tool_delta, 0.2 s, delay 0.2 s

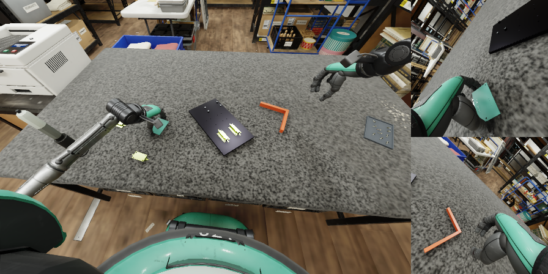R 405 344 415, 0 100 0, -7 0 100, 33, tips 15 23 125, 24 71 125, 6 71 126, -10 40 66, -21 39 59. L -223 494 393, -13 99 5, -34 0 -94, 91, tips 15 6 124, 24 -100 125, 6 -100 125, -10 -40 66, -22 -39 60. Base. Camera 508, -1 83 55, 100 1 0

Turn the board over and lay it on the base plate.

R500500500500500500501t500500500i500500500r500501499l500501500 L500501501499499500480t500487501i500508501m500507500r500500498l501500498
